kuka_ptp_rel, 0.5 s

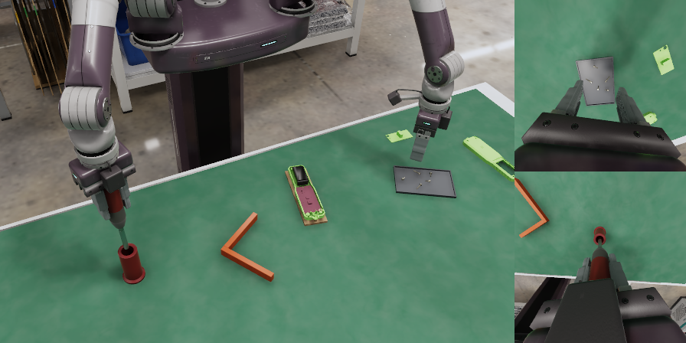R joints 29 34 28 65 0 53 -44, 487 -419 985, 0 1 -100, 25 -97 -1, 32. L joints 16 51 16 80 0 33 24, 504 311 868, 0 0 -100, -65 76 0, 61. Torso joints 747. Base. Camera 1166 -463 1682, -64 32 -69, 44 90 1

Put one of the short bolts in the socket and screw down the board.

R: GRIP(22.3)
L: PTP_REL {A1 -0.49, A2 1.39, A3 0.71, A4 -0.79, A5 -0.33, A6 -1.18, A7 25.80}
L: GRIP(3.9)
